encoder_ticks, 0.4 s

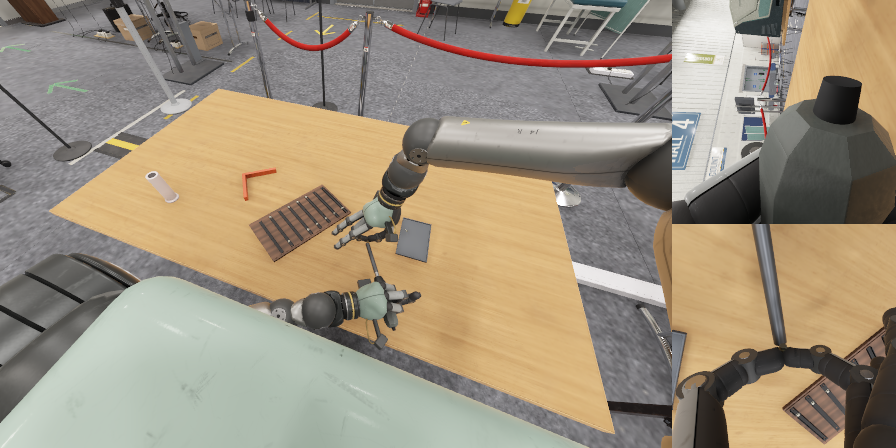R joints 100 9 -109 93 -61 22 59, 449 58 102, -23 19 -95, -43 86 28, 0, tips 0 -9 128, 23 86 141, 0 6 130, -23 86 141. L joints -11 34 -50 127 -4 -7 12, 345 -93 103, 50 -86 -9, -5 7 -100, 0, tips 0 4 140, 23 33 49, 0 18 74, -23 33 49. Torso joints 682. Base. Head 20 55. Camera 122 26 638, 54 20 -82, 35 -94 0
3182,2151,803,3110,1354,2304,2722,0,0,-9,128,23,86,141,0,6,130,-23,86,141,1918,2431,1484,3489,2003,1963,2187,0,0,4,140,23,33,49,0,18,74,-23,33,49,682,0,0,2048,2279,2673

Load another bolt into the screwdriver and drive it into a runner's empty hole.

3180,2184,812,3169,1379,2238,2738,0,0,-6,127,23,85,141,0,4,130,-23,86,141,1979,2423,1475,3557,1927,1664,2255,0,0,-3,137,17,-12,21,6,-11,21,-17,-14,20,682,0,0,2048,2279,2673
